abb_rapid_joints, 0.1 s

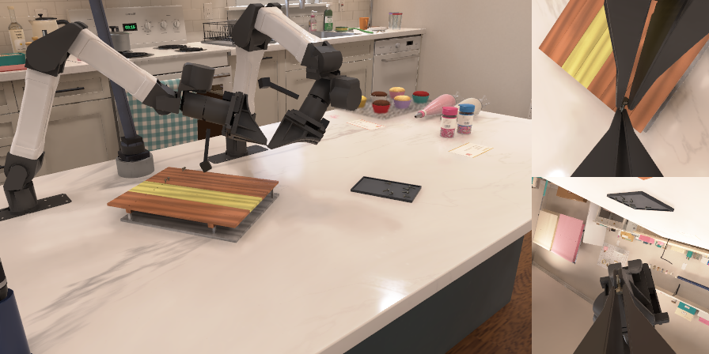R joints 64 22 108 -25 104 -26, 361 177 896, 63 74 -26, -74 47 -48, 6. L joints -6 16 99 66 47 43, 376 194 889, 5 -68 -73, -75 46 -48, 2. Camera 1176 -420 1209, -75 55 -37, 60 80 -3
T_ROB_R: MoveAbsJ [63.8,22.1,108.3,-25.1,103.8,-26.1], vmax, fine, tool0;
T_ROB_R: g_MoveTo 5.8;
T_ROB_L: MoveAbsJ [-5.9,16.2,99.3,66.0,47.3,43.0], vmax, fine, tool0;
T_ROB_L: g_MoveTo 1.7;

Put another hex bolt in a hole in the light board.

T_ROB_R: g_MoveTo 0.0;
T_ROB_L: g_MoveTo 16.7;
